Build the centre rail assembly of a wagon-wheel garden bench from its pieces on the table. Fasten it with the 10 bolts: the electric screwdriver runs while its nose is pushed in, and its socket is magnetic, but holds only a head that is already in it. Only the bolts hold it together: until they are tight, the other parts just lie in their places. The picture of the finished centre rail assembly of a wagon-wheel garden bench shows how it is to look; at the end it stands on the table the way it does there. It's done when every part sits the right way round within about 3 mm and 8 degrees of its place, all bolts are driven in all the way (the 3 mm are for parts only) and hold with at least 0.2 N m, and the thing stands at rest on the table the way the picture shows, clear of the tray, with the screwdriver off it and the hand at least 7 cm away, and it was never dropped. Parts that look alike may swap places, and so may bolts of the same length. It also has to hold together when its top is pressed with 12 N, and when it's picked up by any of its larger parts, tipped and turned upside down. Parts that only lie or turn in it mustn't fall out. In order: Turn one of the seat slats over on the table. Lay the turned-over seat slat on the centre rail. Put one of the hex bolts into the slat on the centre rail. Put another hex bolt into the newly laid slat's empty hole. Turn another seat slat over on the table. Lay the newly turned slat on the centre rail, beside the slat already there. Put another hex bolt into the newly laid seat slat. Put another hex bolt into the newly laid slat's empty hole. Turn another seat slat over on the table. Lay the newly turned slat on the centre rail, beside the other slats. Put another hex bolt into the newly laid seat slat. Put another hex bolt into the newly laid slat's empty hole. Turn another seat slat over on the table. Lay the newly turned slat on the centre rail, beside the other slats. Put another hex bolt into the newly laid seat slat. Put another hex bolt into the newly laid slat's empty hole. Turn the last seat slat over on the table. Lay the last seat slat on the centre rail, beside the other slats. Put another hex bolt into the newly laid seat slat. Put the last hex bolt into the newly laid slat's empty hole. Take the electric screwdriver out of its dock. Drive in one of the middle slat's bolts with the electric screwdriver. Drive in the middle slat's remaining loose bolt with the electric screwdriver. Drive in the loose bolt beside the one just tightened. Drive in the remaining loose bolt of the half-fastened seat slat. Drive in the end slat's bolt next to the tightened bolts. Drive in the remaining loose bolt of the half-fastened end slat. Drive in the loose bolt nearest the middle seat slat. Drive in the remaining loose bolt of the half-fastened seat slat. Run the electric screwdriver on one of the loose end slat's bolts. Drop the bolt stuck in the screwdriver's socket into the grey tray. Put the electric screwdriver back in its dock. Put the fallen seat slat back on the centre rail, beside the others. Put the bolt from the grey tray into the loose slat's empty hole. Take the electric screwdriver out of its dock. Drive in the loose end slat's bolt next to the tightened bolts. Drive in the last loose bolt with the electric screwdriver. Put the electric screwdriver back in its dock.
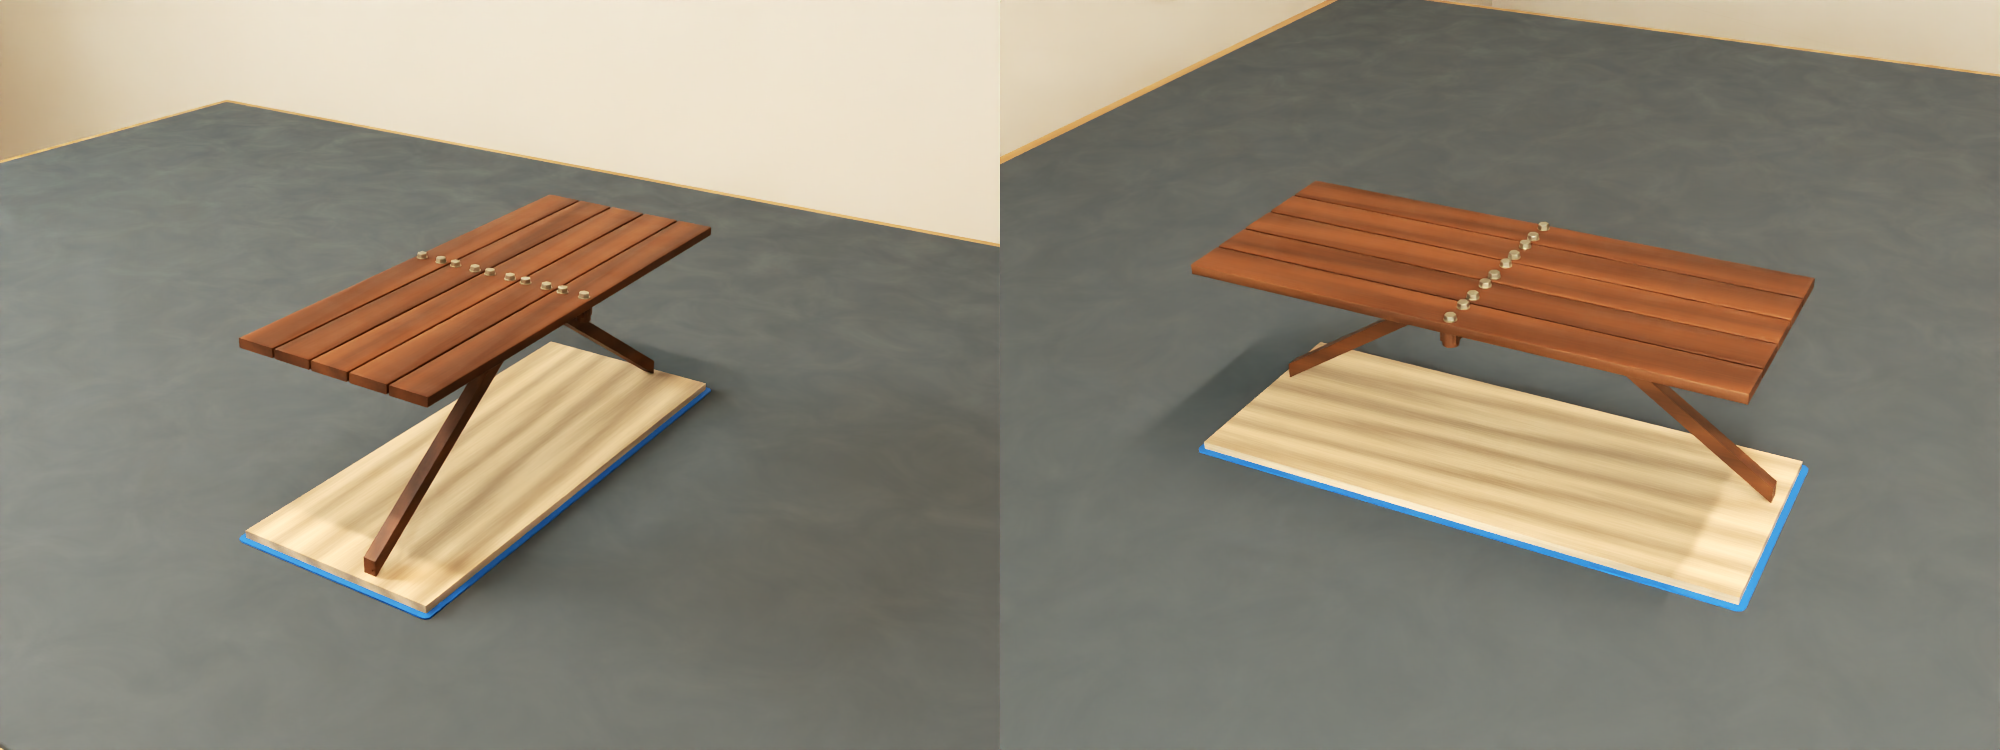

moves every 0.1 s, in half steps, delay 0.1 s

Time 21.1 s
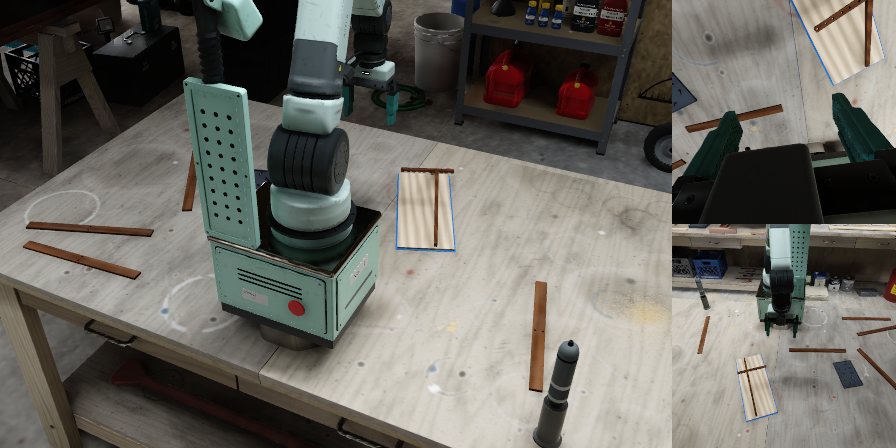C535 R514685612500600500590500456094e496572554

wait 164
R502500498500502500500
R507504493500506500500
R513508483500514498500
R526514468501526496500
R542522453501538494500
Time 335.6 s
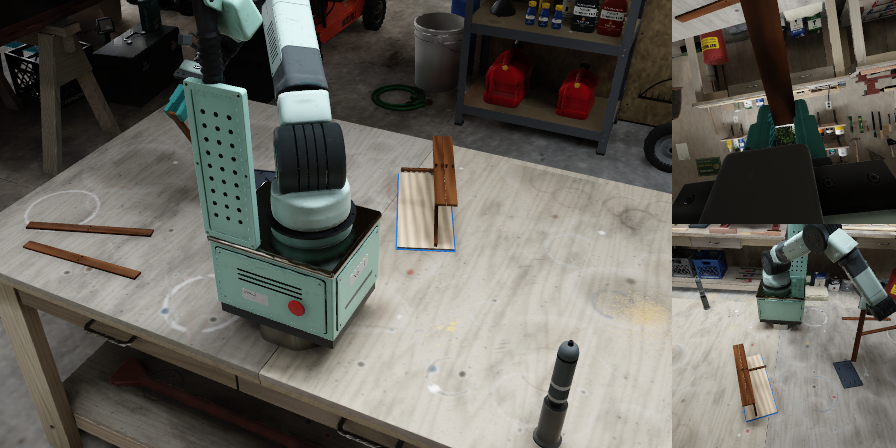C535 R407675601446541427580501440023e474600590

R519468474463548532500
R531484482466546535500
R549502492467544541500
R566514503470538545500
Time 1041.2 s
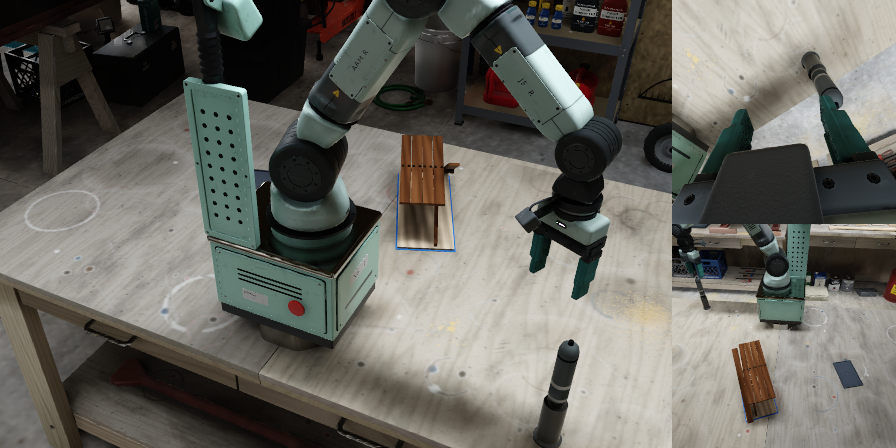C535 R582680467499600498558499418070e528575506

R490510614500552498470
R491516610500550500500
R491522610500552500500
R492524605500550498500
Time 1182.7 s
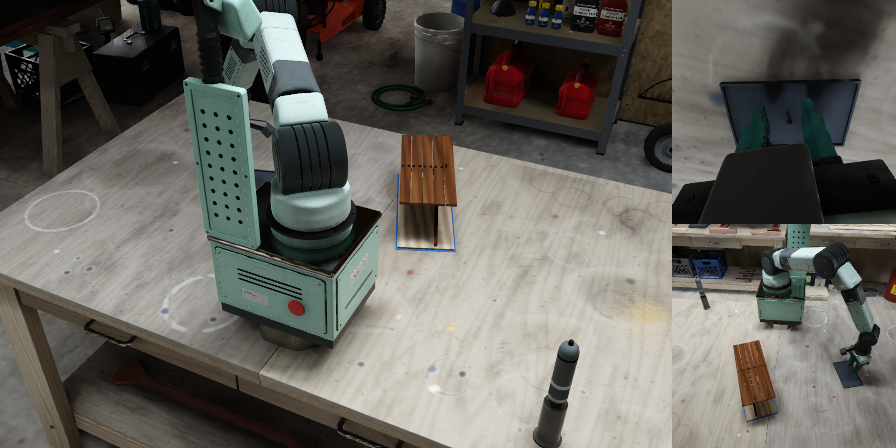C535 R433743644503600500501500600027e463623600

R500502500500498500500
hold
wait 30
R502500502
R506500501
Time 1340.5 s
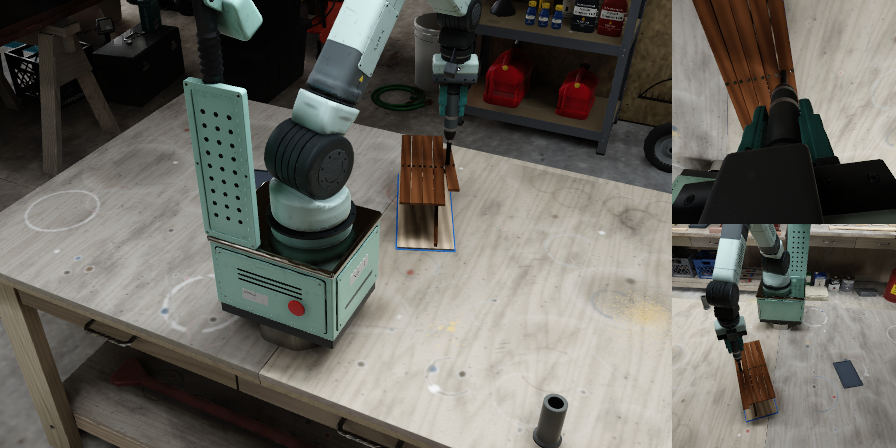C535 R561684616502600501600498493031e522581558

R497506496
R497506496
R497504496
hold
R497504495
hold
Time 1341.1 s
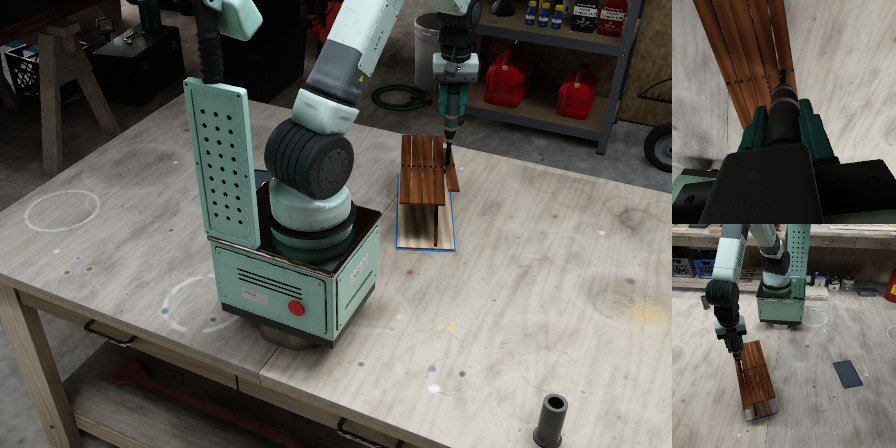C535 R561684616502600501600498493031e522581558

R497504495
hold
R495504497
hold
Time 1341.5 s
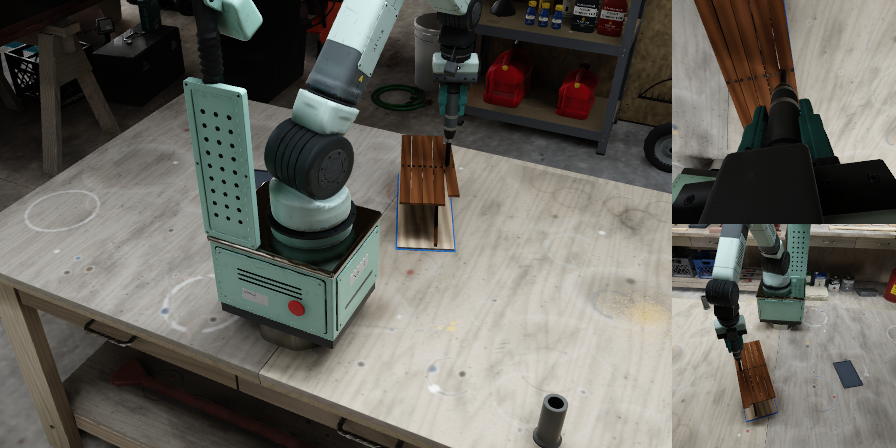C535 R560683616501600501600499493031e521581558

R498504498
hold
hold
hold
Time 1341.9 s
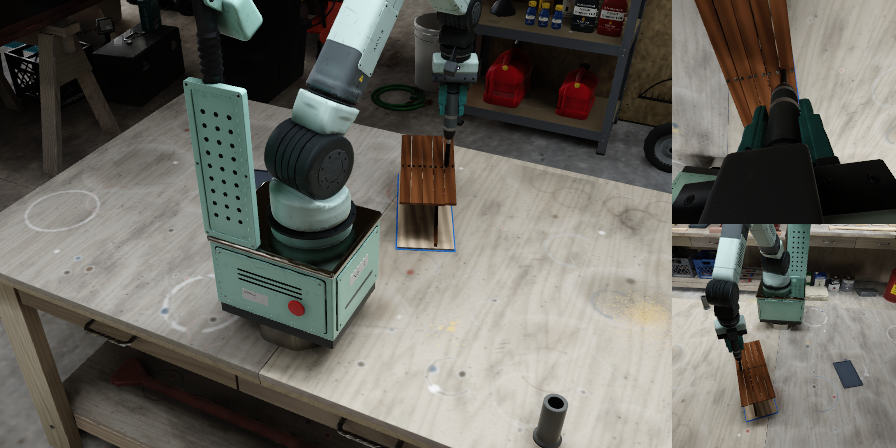C535 R560684615501600500600499493031e521581558

hold
hold
hold
hold
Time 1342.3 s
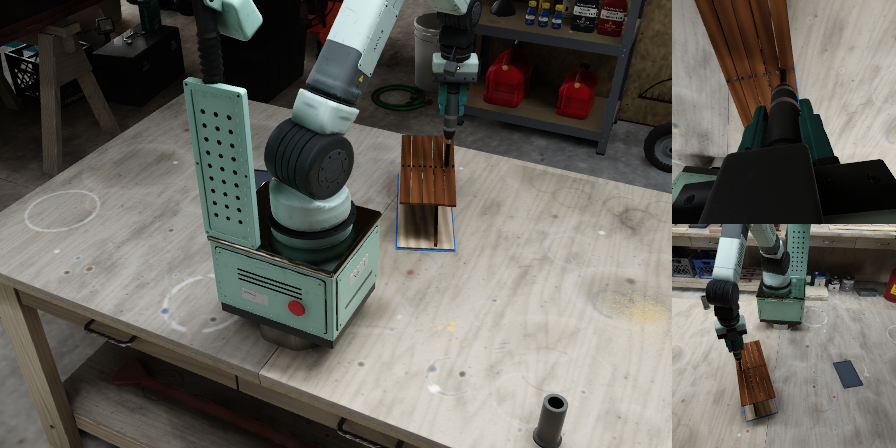C535 R560684615501600500600499493031e521581558

hold
hold
hold
hold
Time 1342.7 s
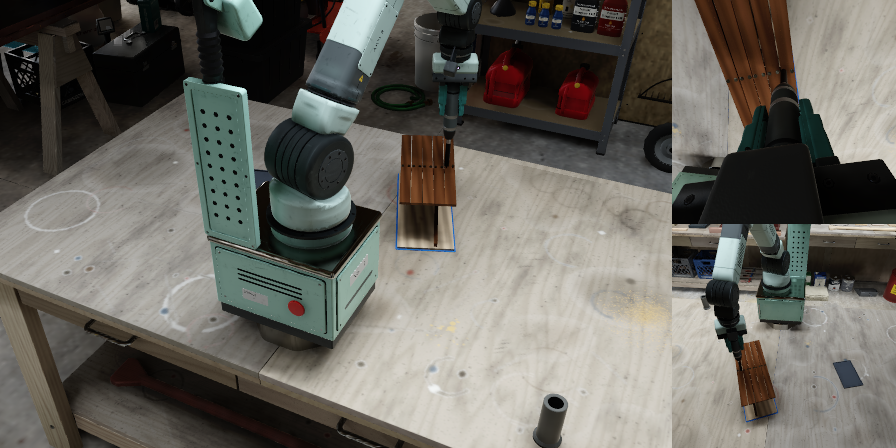C535 R560684615501600500600499493031e521581558

hold
hold
hold
hold
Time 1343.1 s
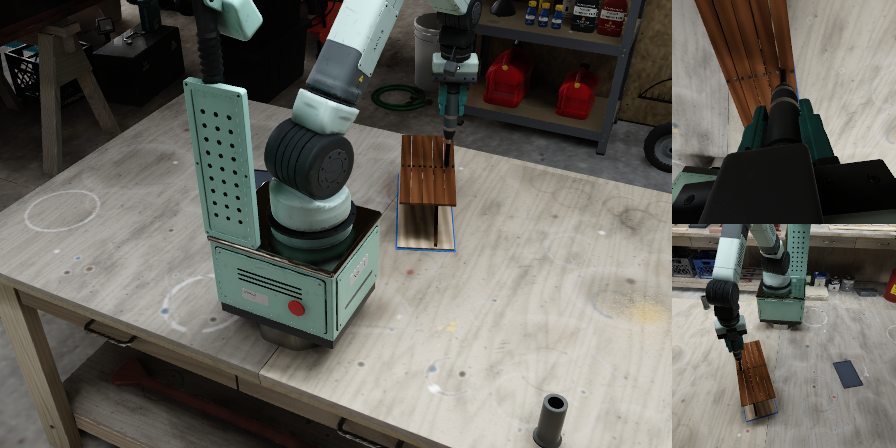C535 R560684615501600500600499493031e521581558

hold
hold
hold
hold
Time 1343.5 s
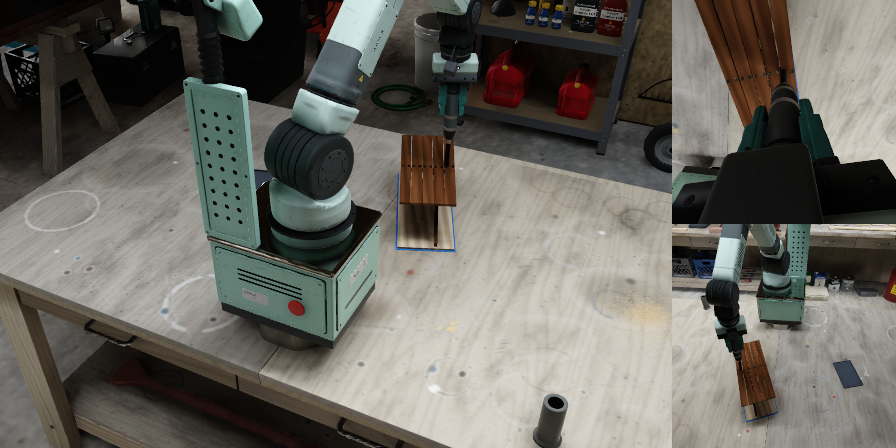C535 R560684615501600500600499493031e521581558

hold
hold
hold
hold
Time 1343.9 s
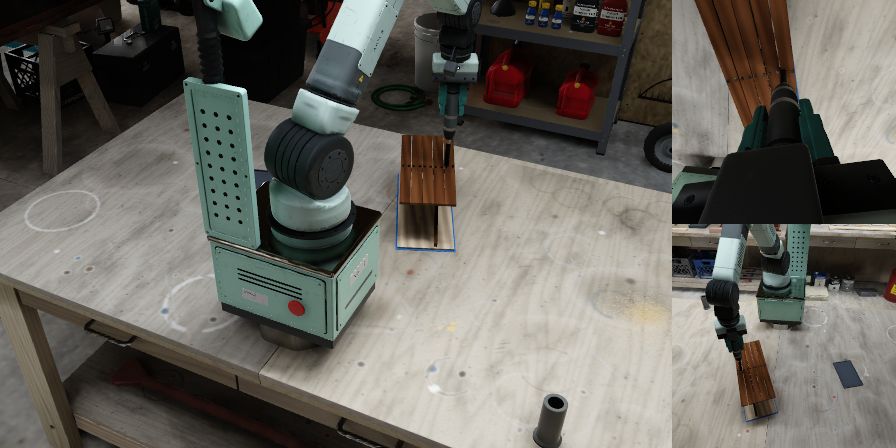C535 R560684615501600500600499493031e521581558

hold
hold
hold
hold
hold
hold
hold
hold
hold
hold
hold
hold
hold
hold
hold
hold
hold
hold
hold
hold
hold
hold
hold
hold
hold
hold
hold
hold
hold
hold
hold
hold
hold
hold
hold
hold
hold
hold
hold
hold
hold
hold
hold
hold
hold
hold
hold
hold
hold
hold
hold
hold
hold
hold
hold
hold
hold
hold
hold
R498504500
hold
R498506500
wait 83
R500502498
R500500498
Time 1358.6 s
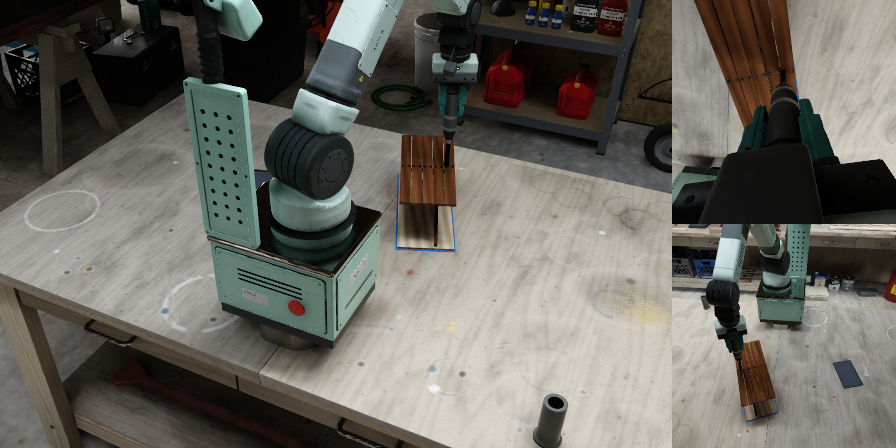C535 R560684616501600500600499493031e521581558

R500500500
R500498500
hold
R500496500
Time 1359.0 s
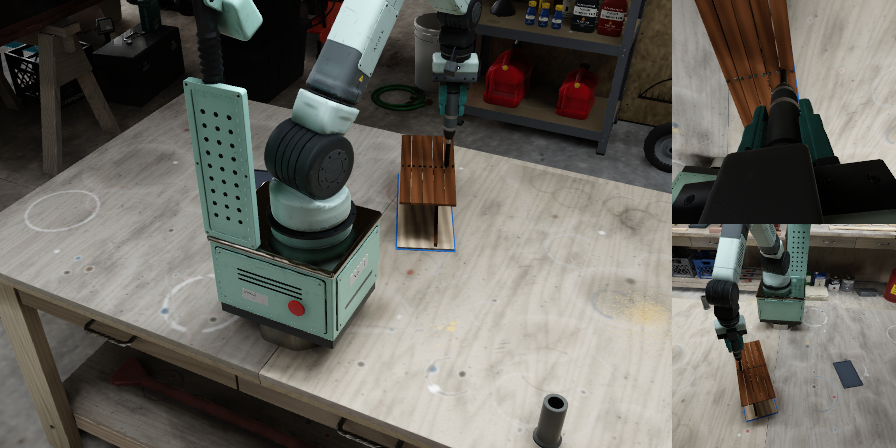C535 R560683615501600500600499493031e522581558

R498494500
R500490502
R500488500
R500490500
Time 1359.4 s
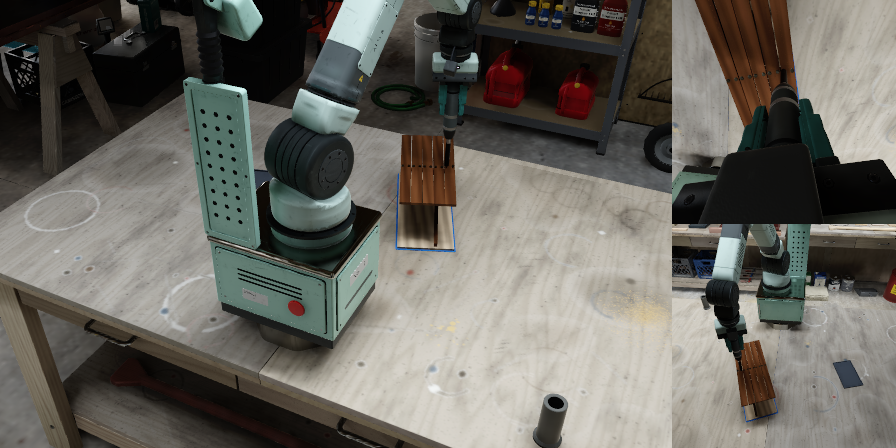C535 R560683616501600500600499493031e521581558

R500492498
R500492500
R500492500
R500492500
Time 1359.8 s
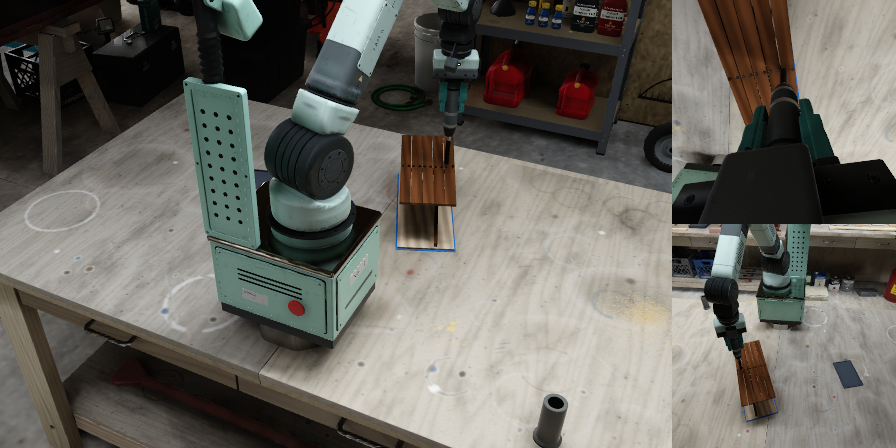C535 R560681615500600500600500493031e521581557

hold
hold
hold
hold
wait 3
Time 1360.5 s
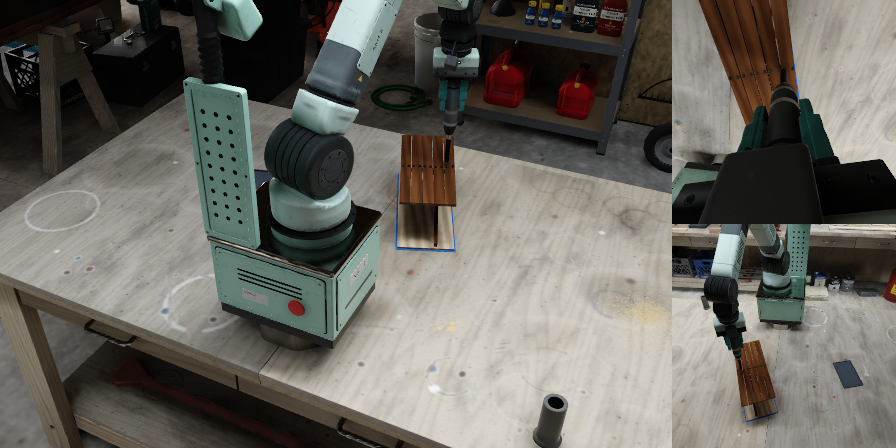C535 R560681615500600500600499493031e521580557

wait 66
R499500504
R496500509
R494500513
R495500515
hold
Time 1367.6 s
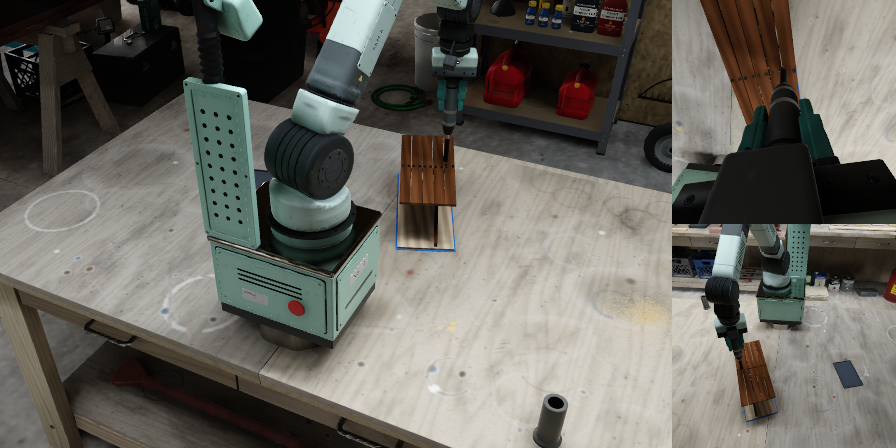C535 R559681617500600500600500493031e521581558

R499498504
hold
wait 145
R500498498
R501498496
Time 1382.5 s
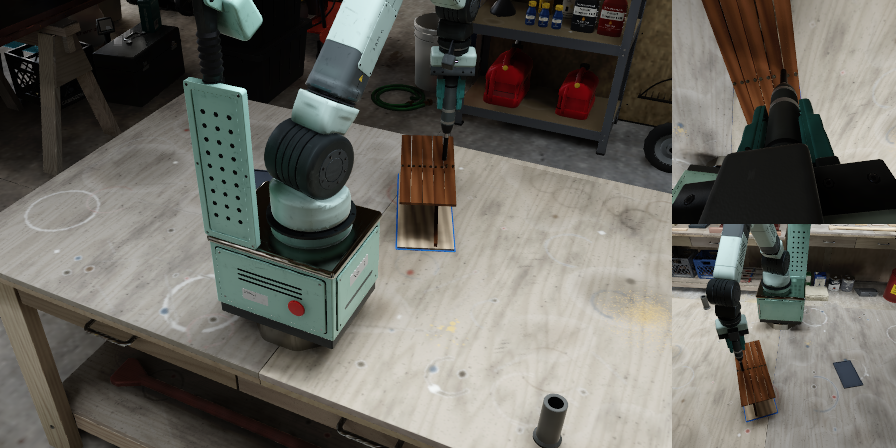C535 R559681618501600500600499493031e521581559

R504500491500500502500
R504500489
R504500489
R504502491
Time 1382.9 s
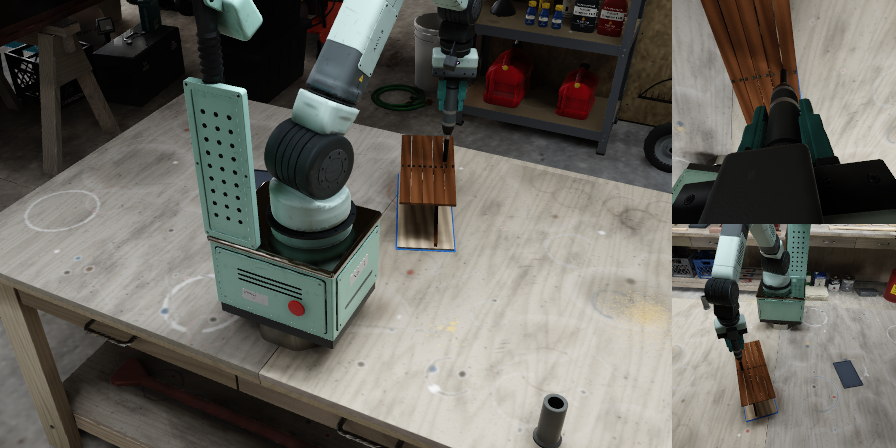C535 R560681617499600500600501493031e521581558

R507504493
hold
hold
hold
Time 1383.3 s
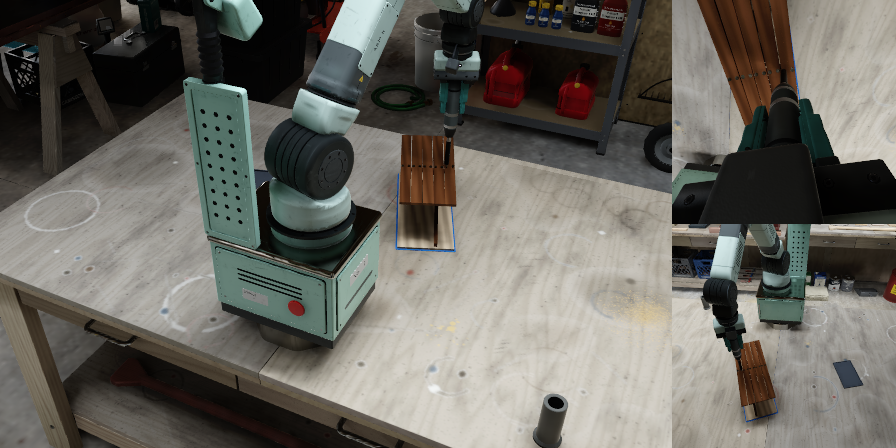C535 R560682615500600500600500493031e522581557

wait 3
R500500500
R500502500
R500502498
hold
R500500500
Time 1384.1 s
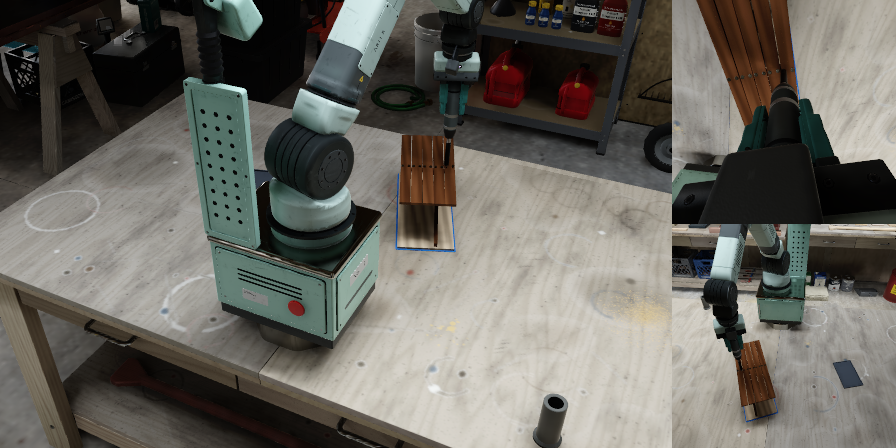C535 R560683615500600500600500493031e522581558

hold
R500502500
R500502500
R500498500
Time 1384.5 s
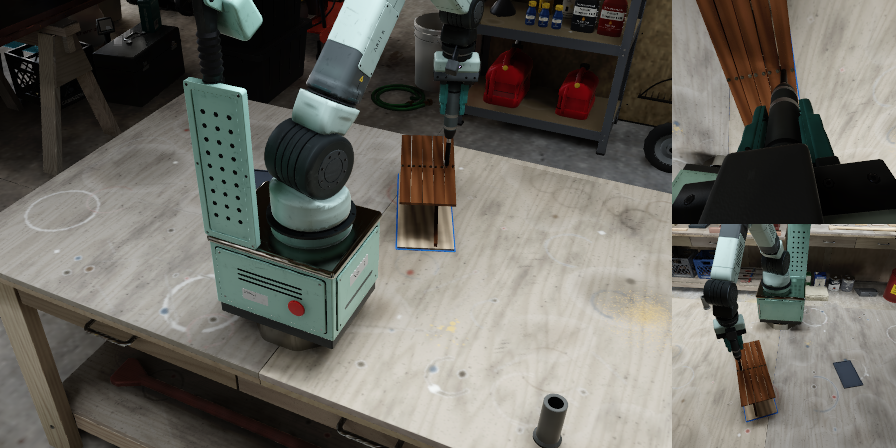C535 R560683615500600500600500493031e522581558

hold
hold
hold
hold
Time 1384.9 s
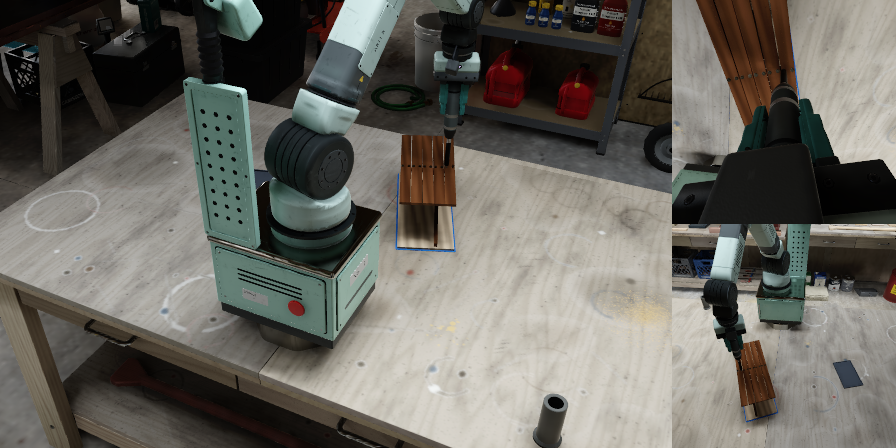C535 R560683615500600500600500493031e522581558

hold
hold
hold
hold
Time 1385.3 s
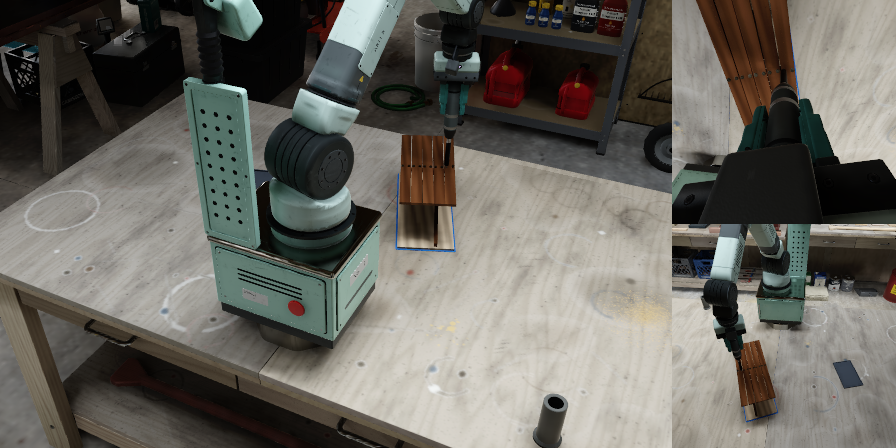C535 R560683615500600500600500493031e522581558

hold
hold
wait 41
R500500500
R500502500
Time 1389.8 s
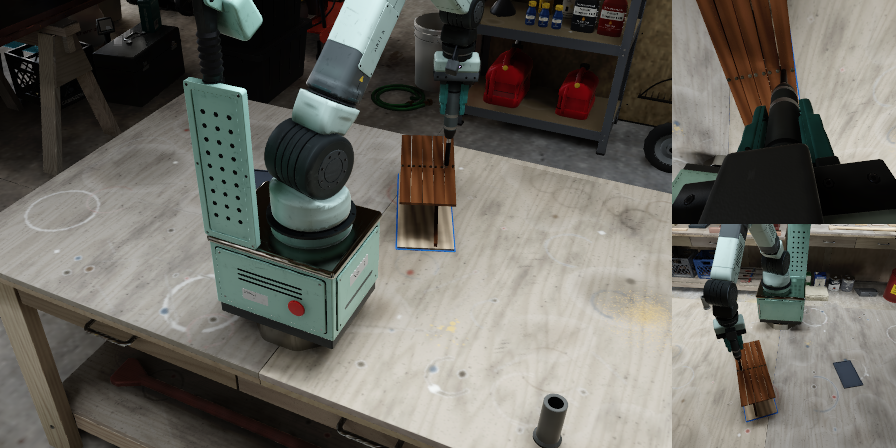C535 R560683615500600500600500493031e522581558

R500504502
R500506502
hold
R498508500
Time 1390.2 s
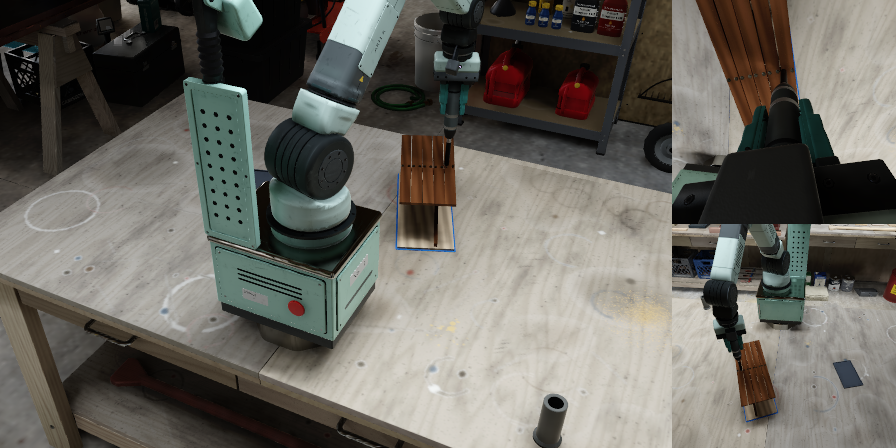C535 R561683616500600500600500493031e522582558

hold
R500508500
R502508498
hold
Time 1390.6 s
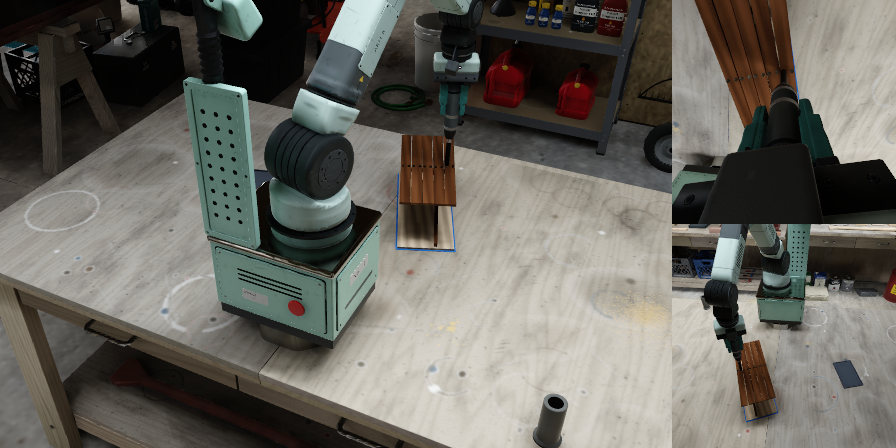C535 R561683616500600500600500493031e522582558

hold
hold
hold
hold
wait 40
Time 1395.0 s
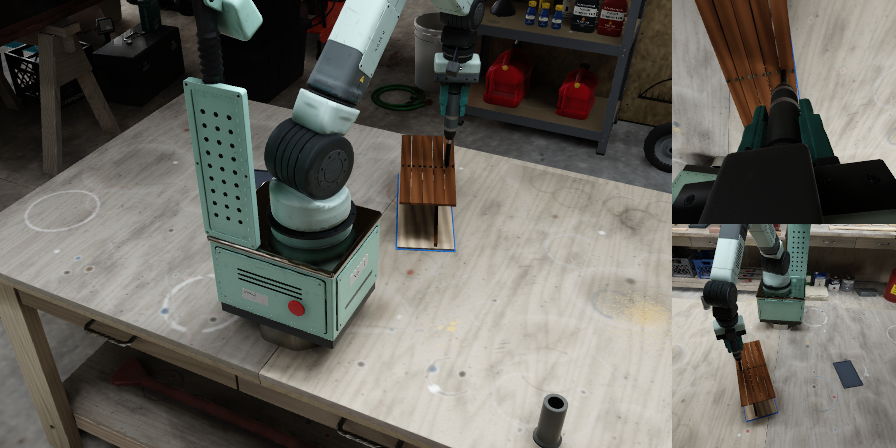C535 R561684616499600500600501493031e522582558

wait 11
R500506500
hold
hold
R500506500
hold
hold
hold
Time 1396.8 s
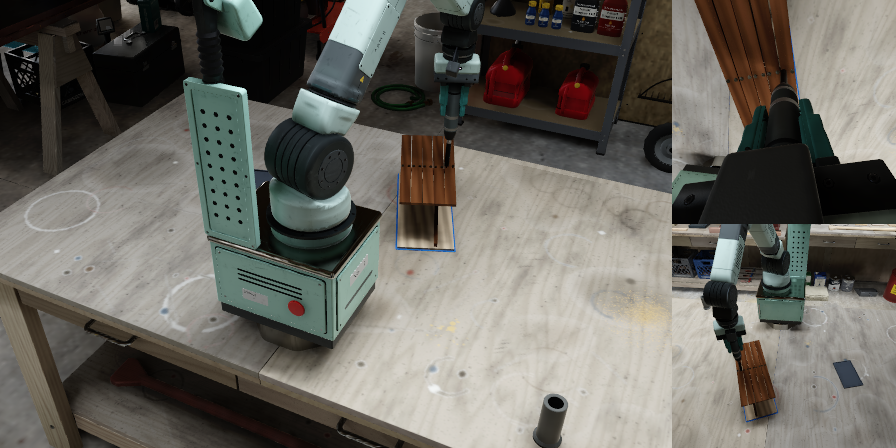C535 R561684616499600500600501493031e523582558

hold
hold
R500506500500500500500
hold
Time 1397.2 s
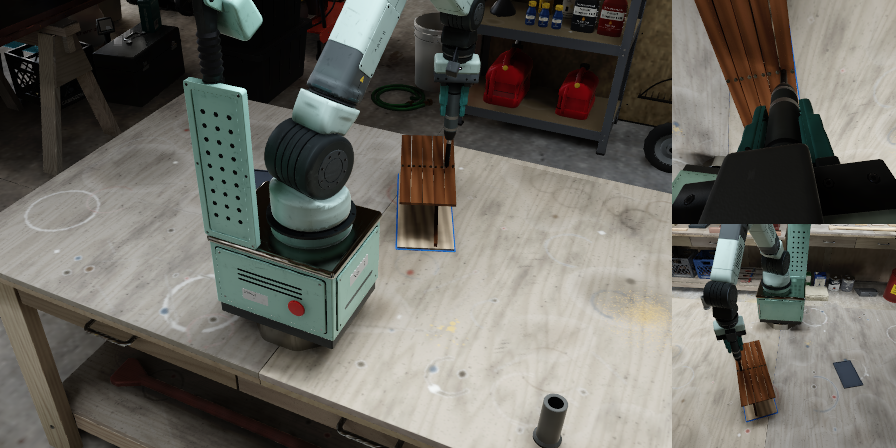C535 R561684616499600500600501493031e523582558

hold
hold
hold
hold
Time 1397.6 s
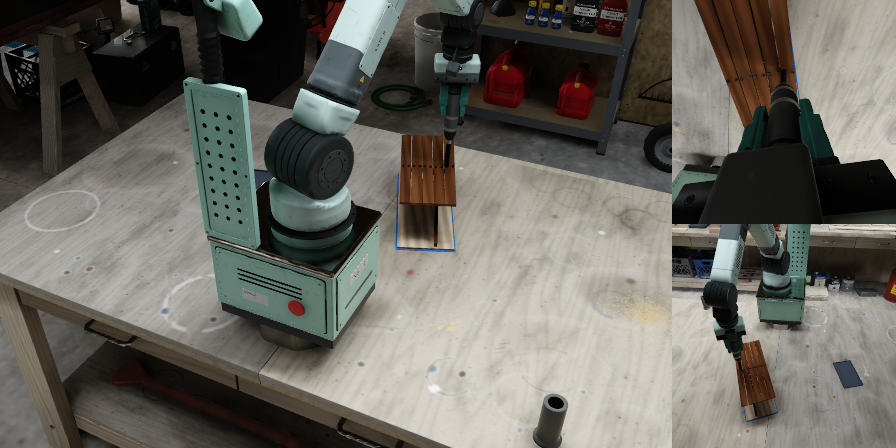C535 R561684616499600500600501493031e523582558

hold
hold
hold
hold
R498506498
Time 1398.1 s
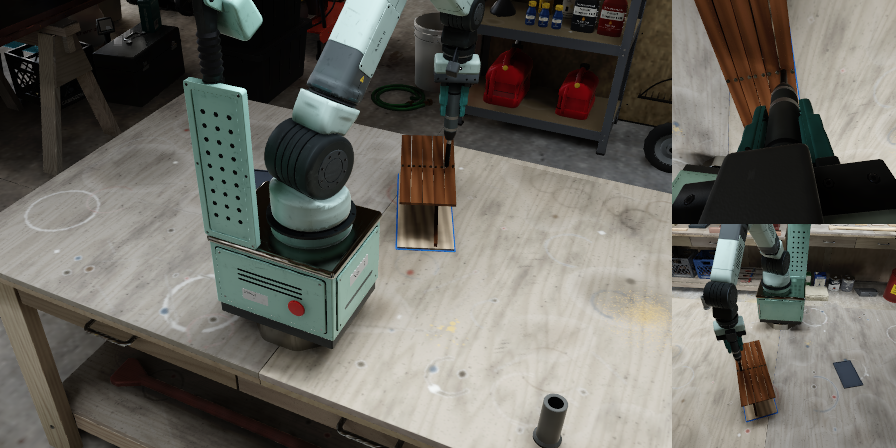C535 R561684616499600500600501493031e523582558

R498508498
hold
hold
hold
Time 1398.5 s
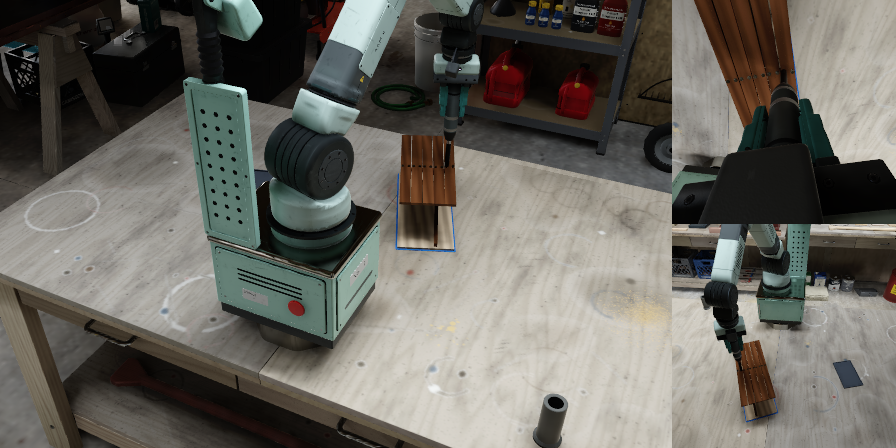C535 R561684616500600500600500493031e522582558

hold
hold
hold
hold
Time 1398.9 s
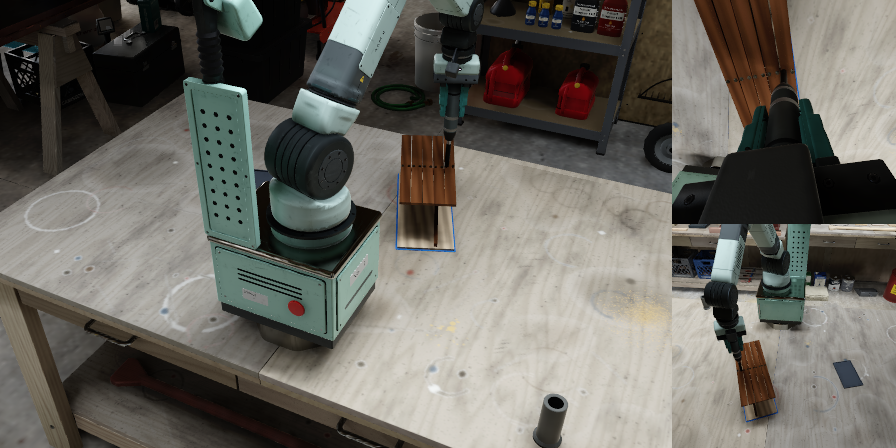C535 R561684616500600500600500493031e522582558

hold
hold
hold
hold
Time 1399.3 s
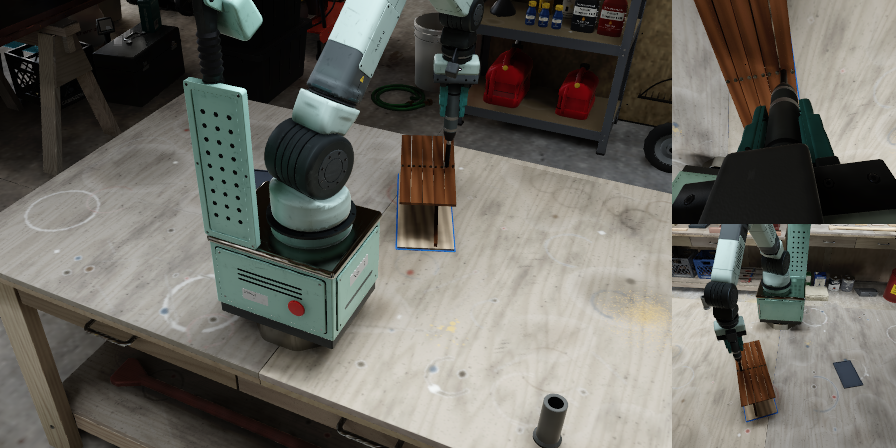C535 R561684616500600500600500493031e522582558

hold
hold
hold
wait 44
R498508498
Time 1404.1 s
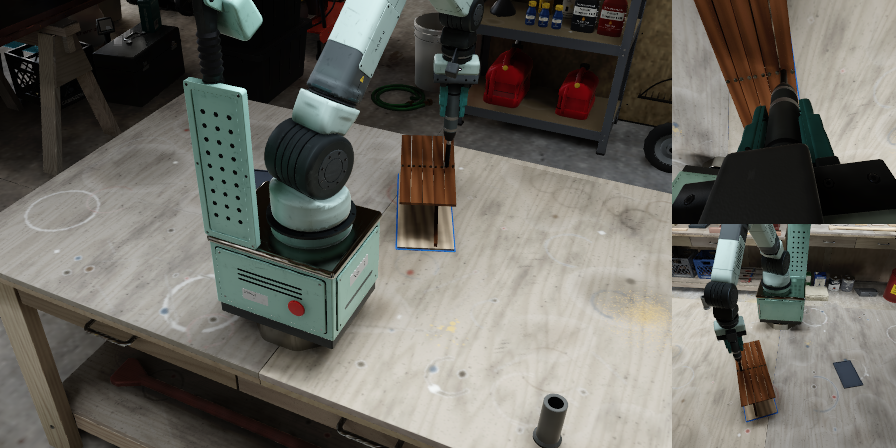C535 R561684616500600500600500493031e522582558

hold
hold
R500508498
hold
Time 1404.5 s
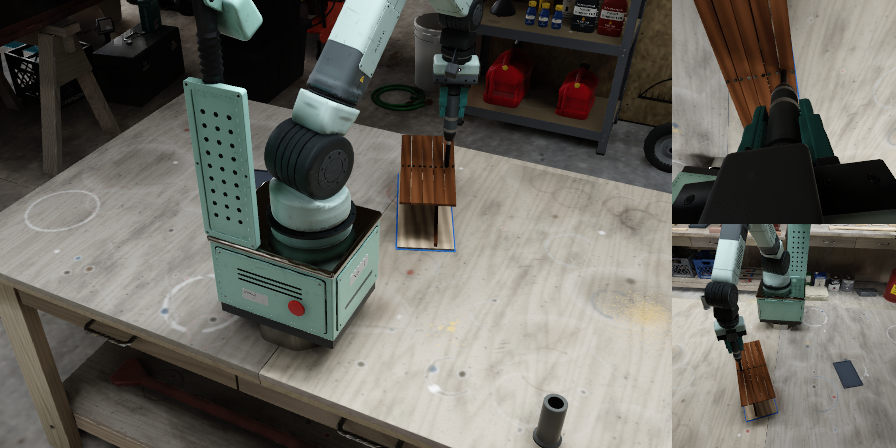C535 R560685616500600500600500493031e522582558

hold
R498508500
R500508500
R500508500
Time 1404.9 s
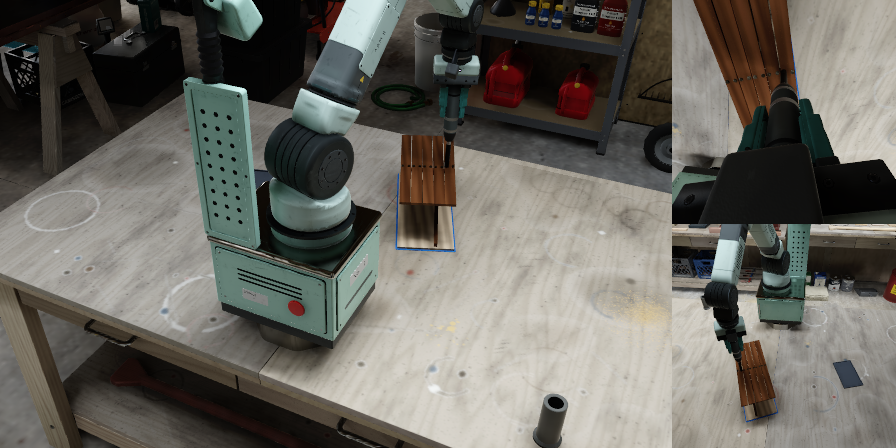C535 R561685616500600500600500493031e523582558

hold
R500510498
hold
hold
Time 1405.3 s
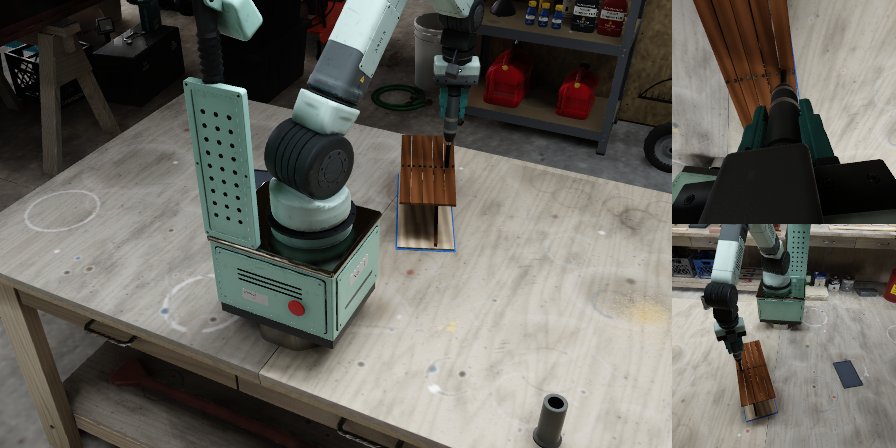C535 R561685616499600500600501493031e523582558

hold
hold
hold
hold
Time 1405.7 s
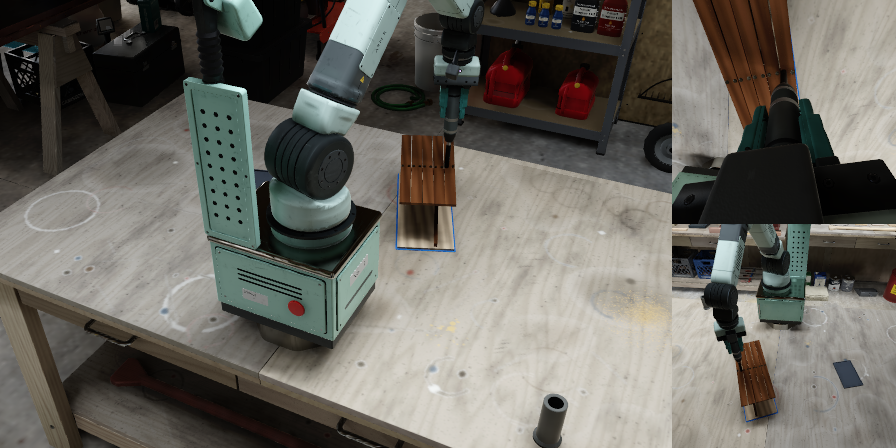C535 R561685616500600500600500493031e523582558

hold
hold
hold
R500506500
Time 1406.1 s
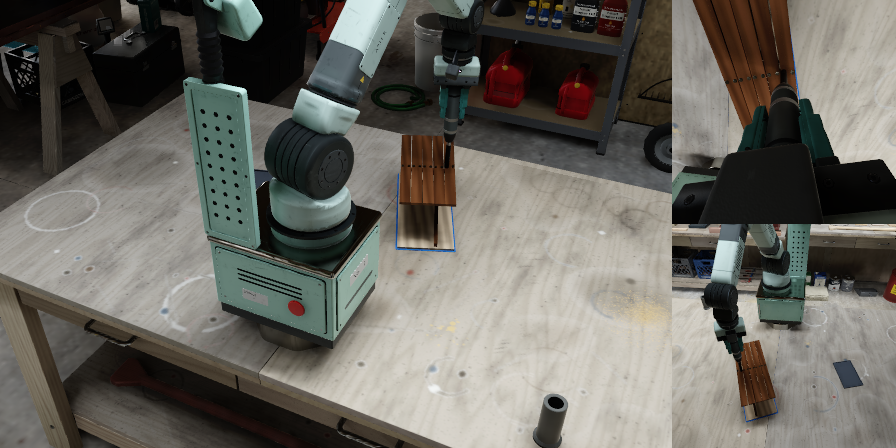C535 R561685616500600500600500493031e523582558

hold
hold
hold
hold
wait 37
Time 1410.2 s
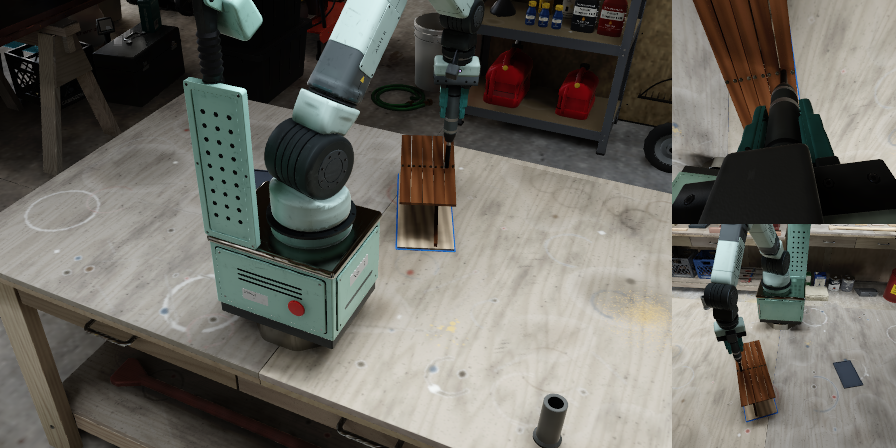C535 R561685616499600500600501493031e523582559

hold
hold
hold
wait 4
R500506498
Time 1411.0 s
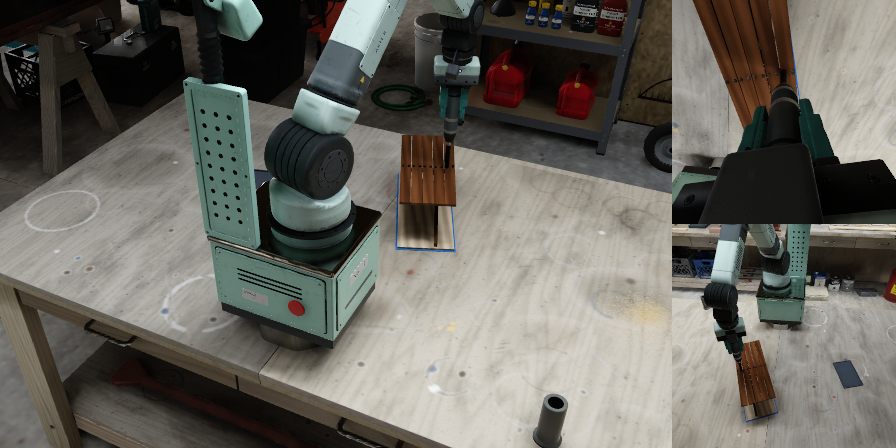C535 R561685616499600500600501493031e523582559

R500508498
hold
hold
hold
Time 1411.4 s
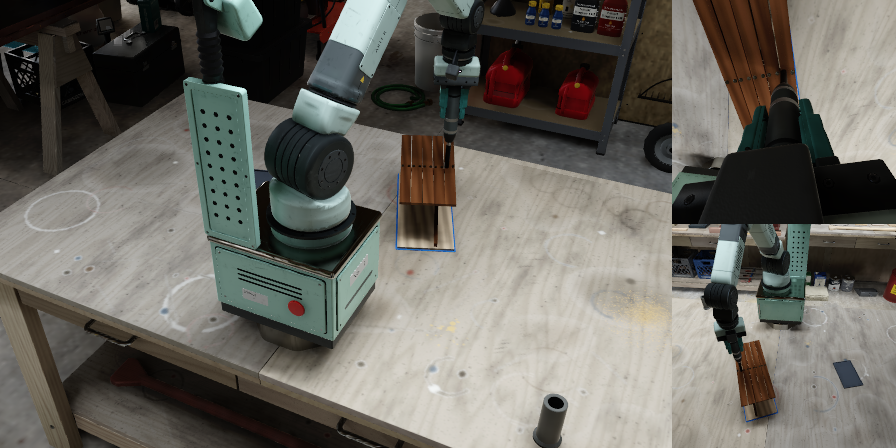C535 R561685616499600500600501493031e523582558

hold
hold
R498508498
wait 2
R500510498
hold
R500510500
hold
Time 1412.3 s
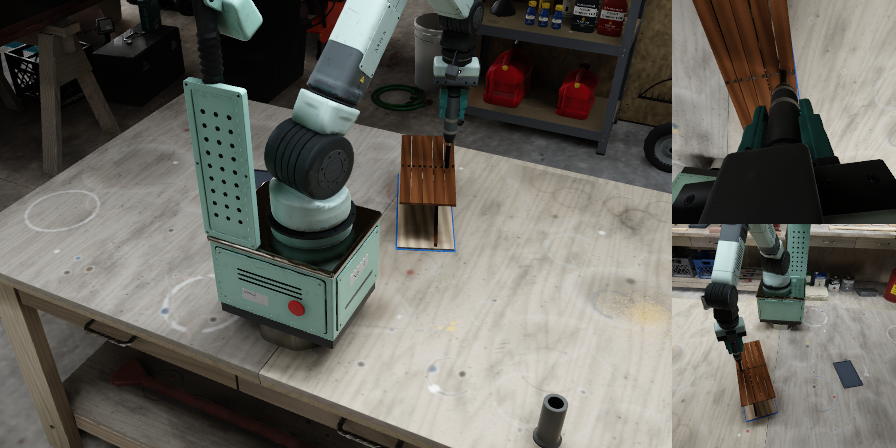C535 R561686615500600500600500493031e523582559

R498510498
hold
hold
R500512498
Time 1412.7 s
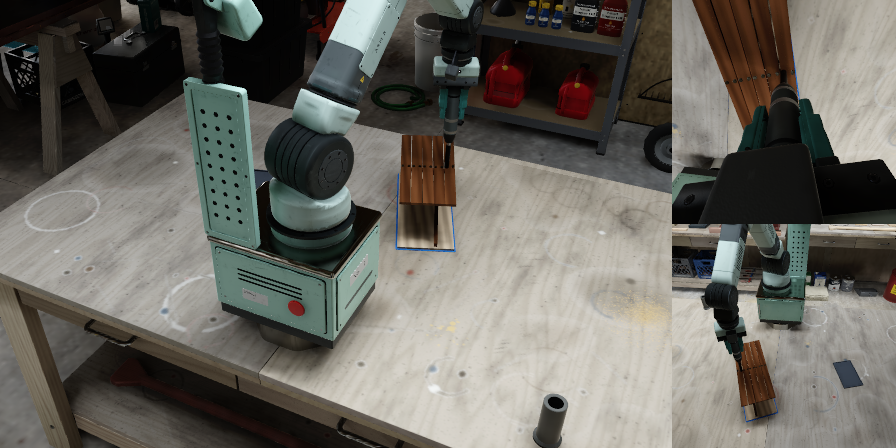C535 R561686616500600500600500493031e523582559

hold
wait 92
R500508498
R500502500
R500496500
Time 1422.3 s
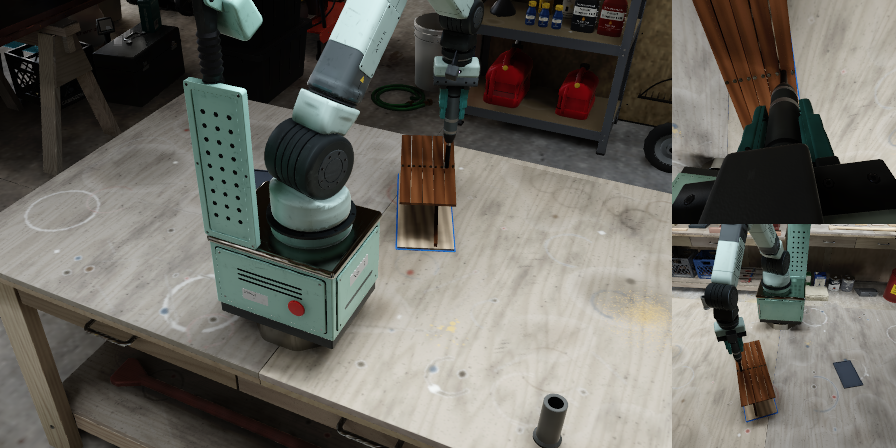C535 R561686615500600500600500493031e523582559

R498494500
R498496500
hold
R500496500
